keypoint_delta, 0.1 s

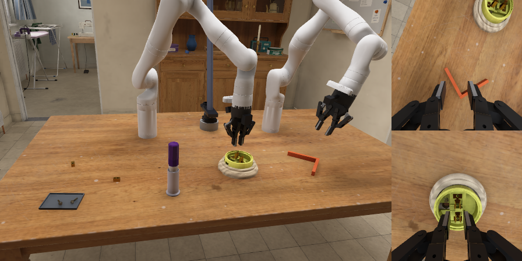R 185 456 1000, 0 100 0, 91 0 42, 22. L 503 379 974, -34 94 -4, -53 -16 83, 36. Camera 578, 2 39 92, 100 -4 0

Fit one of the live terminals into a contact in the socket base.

R485491494492500504504500498 L500500500500500500500500500
